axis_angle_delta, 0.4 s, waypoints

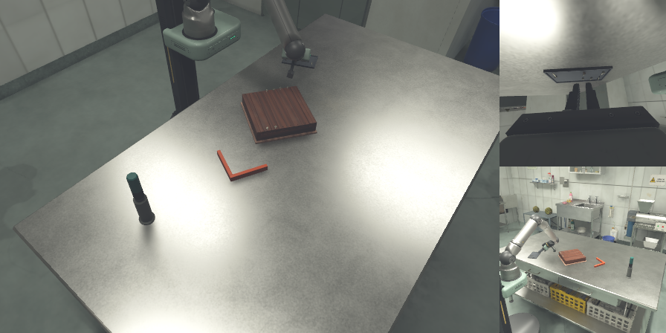R 508 124 52, -36 69 -62, -89 -46 0, 11. Base. Camera 1252 -1091 933, -42 51 -75, 77 64 0

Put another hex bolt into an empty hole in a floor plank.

position: -3.1 6.0 -3.2; rotation: 0.89 0.45 -0.09 15.3
